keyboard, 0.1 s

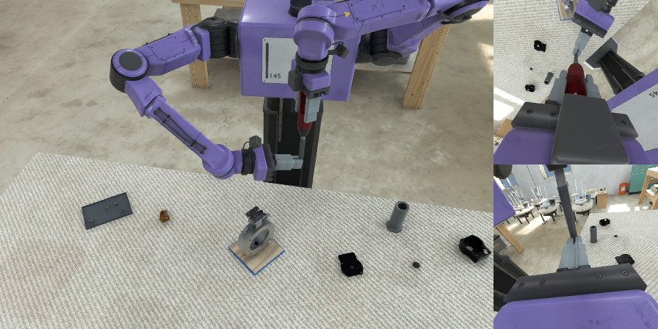R 116 756 743, 98 17 14, 14 0 -99, 3. L 126 585 743, -1 100 0, -37 -1 93, 35. Camera 1008, -2 72 70, 100 3 0

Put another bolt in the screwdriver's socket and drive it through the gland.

R> x2 L> r1 e2 x10
